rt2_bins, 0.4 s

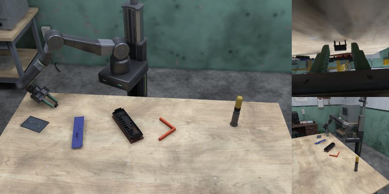R 505 -253 22, -12 81 -57, -99 -14 0, 39. Base. Camera 1584 1017 1344, -68 -37 -64, -46 89 -2

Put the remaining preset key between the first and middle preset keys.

0 127 129 126 128 128 128 164 128 128 128
